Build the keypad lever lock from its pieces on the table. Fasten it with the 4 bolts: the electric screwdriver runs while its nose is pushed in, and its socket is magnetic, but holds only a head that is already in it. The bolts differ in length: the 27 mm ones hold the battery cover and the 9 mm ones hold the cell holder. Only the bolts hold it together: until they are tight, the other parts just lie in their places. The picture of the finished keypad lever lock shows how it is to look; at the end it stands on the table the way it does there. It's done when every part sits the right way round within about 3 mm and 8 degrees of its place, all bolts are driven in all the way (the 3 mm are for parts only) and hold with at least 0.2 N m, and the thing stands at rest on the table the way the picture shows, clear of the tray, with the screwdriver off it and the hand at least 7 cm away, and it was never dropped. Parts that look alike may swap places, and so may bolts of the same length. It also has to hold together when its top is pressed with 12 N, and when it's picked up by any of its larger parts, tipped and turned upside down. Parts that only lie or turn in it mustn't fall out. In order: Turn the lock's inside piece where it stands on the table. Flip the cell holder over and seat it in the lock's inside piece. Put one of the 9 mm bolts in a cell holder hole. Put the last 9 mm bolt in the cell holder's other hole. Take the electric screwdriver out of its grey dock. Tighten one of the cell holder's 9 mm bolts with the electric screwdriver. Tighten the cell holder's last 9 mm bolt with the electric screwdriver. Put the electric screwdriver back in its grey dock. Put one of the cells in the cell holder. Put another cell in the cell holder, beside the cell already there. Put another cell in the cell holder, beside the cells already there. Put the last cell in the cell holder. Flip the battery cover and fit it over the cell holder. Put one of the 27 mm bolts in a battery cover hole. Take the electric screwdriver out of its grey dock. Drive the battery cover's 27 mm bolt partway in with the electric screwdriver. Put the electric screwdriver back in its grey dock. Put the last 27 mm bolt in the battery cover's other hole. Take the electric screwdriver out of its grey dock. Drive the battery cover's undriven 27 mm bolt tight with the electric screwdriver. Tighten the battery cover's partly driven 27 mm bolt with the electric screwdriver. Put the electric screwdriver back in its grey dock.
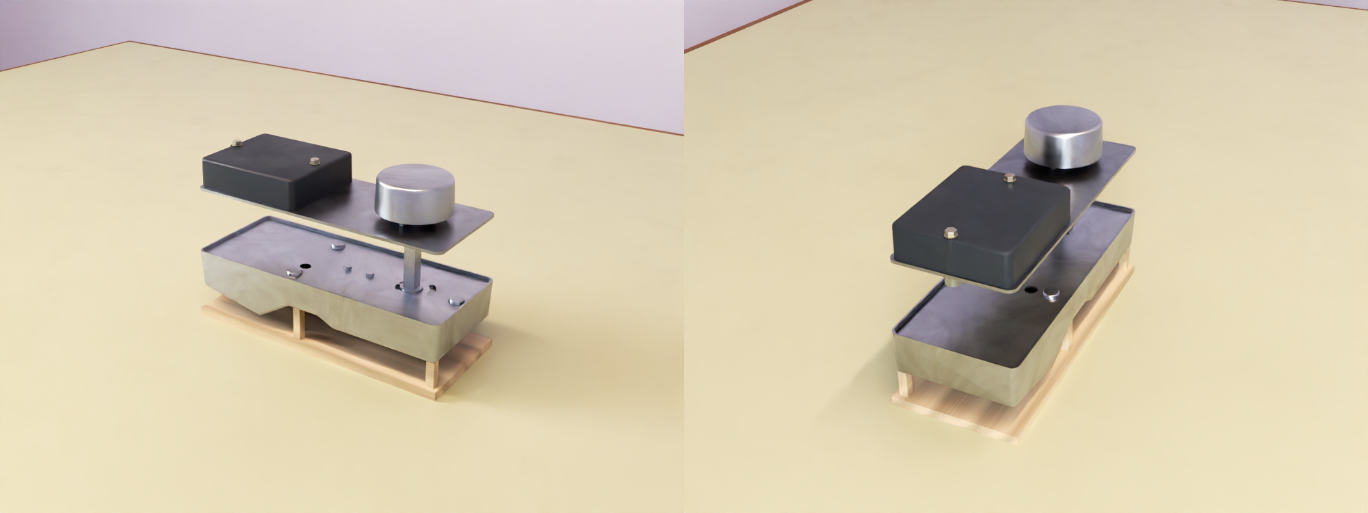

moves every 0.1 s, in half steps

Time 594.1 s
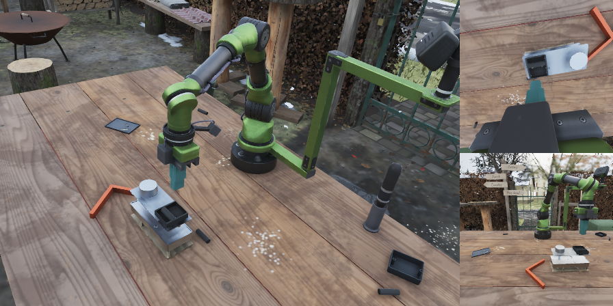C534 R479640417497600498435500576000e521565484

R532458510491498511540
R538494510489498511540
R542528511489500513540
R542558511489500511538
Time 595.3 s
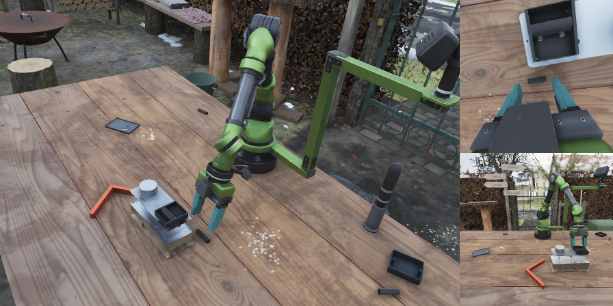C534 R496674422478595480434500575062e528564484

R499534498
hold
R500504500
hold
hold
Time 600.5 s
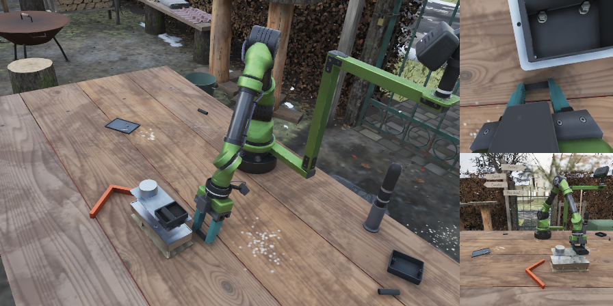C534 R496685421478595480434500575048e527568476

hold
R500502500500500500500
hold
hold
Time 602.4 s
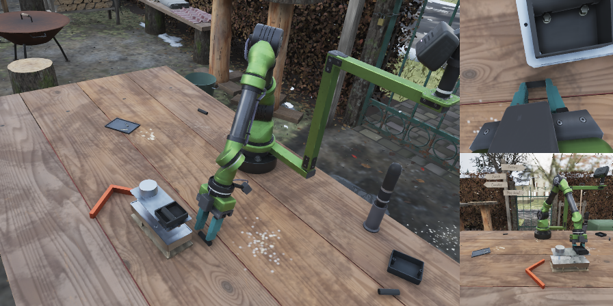C534 R497682420476595478434500575038e529567478

R552496478489500513500
R483502507503500497500
R459502517508500490500
hold
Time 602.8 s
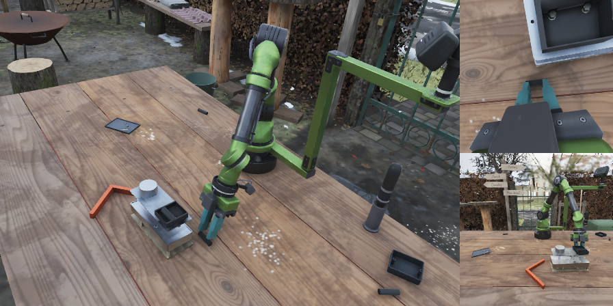C534 R498682420475594478434500575019e531567478

R498498501
hold
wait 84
R500500500500500500521
hold
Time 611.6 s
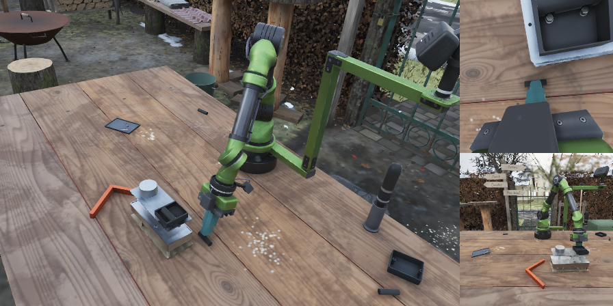C534 R498682420476594478434501575000e530567478

R502496499500500500540
R502494499500500500540
R502492499500500500540
R502494499500500500540
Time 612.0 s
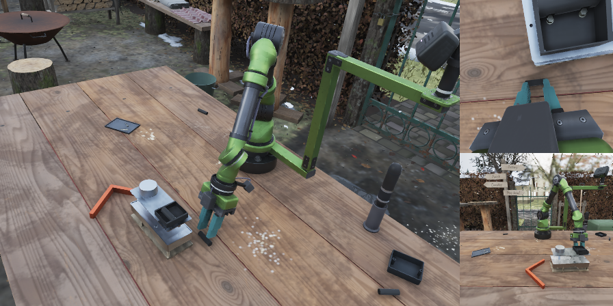C534 R498681420476594478434501575029e530566479

R502494499
R502496499
hold
hold
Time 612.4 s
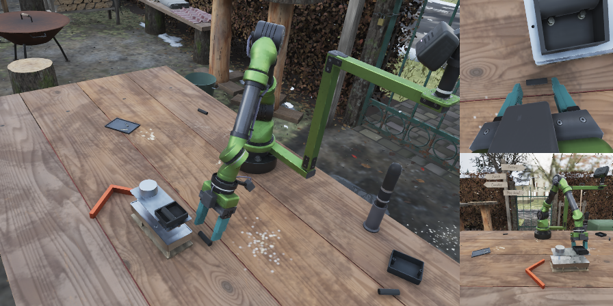C534 R498680420476594478434501575062e530566480

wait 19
R500502500502502499500
R497514497502506499500
R494524493503510497500
R495524495
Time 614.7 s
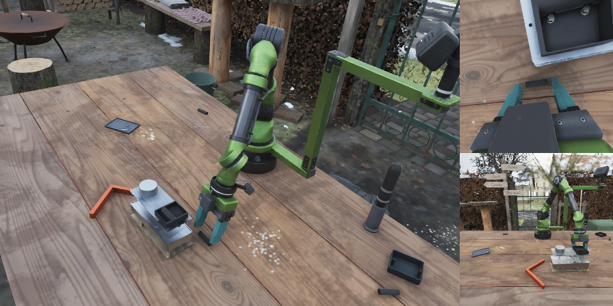C534 R498683419476595480437500578062e530568476

R497520497
R498512501500502500500
R500502500
hold
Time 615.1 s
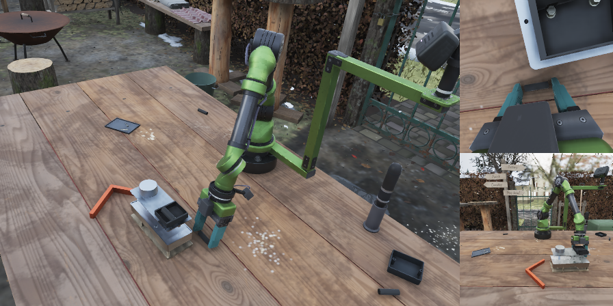C534 R497685419476595481438500579062e529569474

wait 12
R500500500500500500460
R500500500500500500460
R500500500500500500460
hold
R500500500500500500460
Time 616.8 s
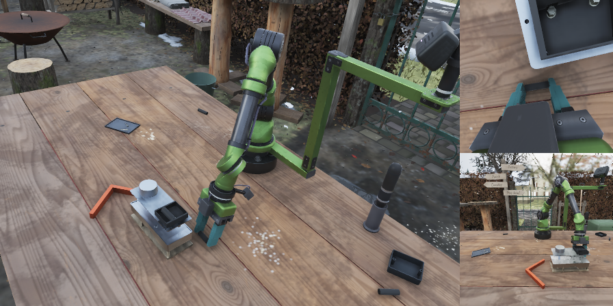C534 R497685419476595481438500579049e529569474

R500500500500500500490
R500500500500500500490
R500500500500500500490
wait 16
R502496499
R506484498498500501500
R515476494497500503500
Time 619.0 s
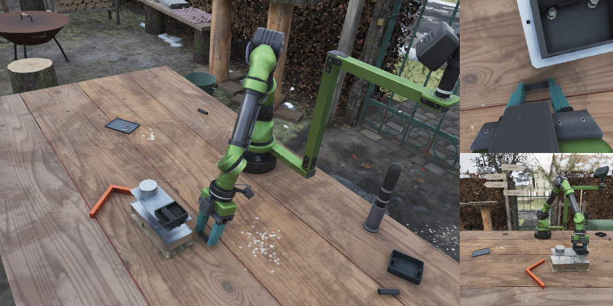C534 R498684419476595481438500579049e530568475

R536486486492500510500
R551496482490500515500e563502497
R555502481488500516500e553504496
R551504482489500513500
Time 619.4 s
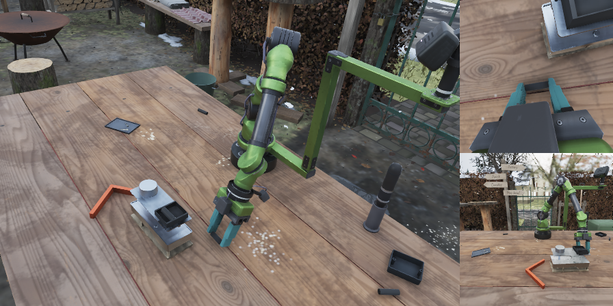C534 R507682415467591474438500578049e541568476

R543508482491500511500
R534512487492500508500
R517514493e496508486
R505514496
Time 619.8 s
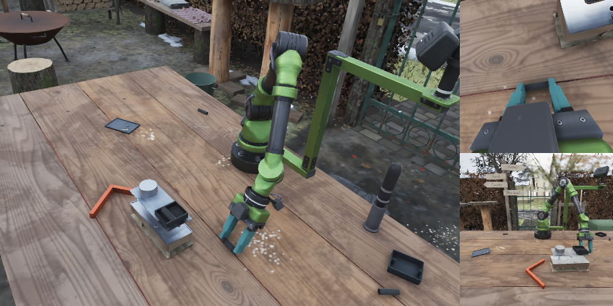C534 R514684413461587469438500578049e543570474

hold
R500502500
hold
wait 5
R498500501501500502514
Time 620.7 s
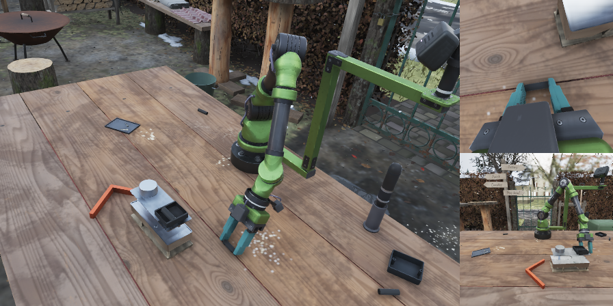C534 R514685413462587469438500578049e543570473

R498500501501500502507
hold
hold
hold
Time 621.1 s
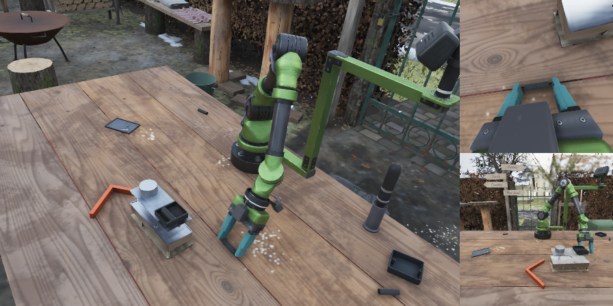C534 R514685413461587469438500578063e543570473

hold
hold
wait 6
Re490498501
R502490499501500498500
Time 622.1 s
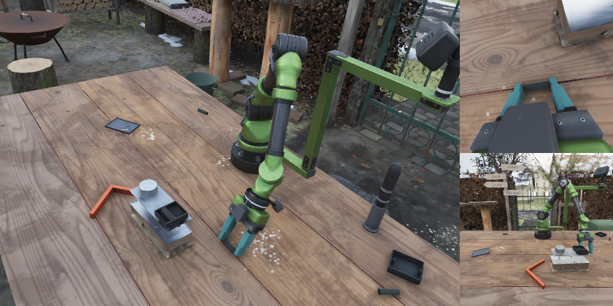C534 R514685413461587469438500578056e543570473

R499480498504500493500
R498484499511500487500
R498492501519502478500
R500496500524500473500
